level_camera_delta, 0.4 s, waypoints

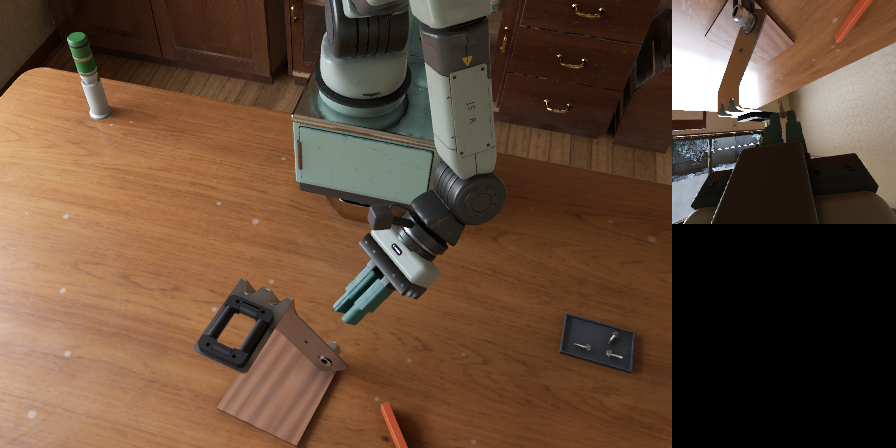R 23 777 504, -66 64 -40, 54 4 -84, 11. Camera 1002, 1 77 64, 100 -1 0

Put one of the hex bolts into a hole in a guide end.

R417471483493526516490
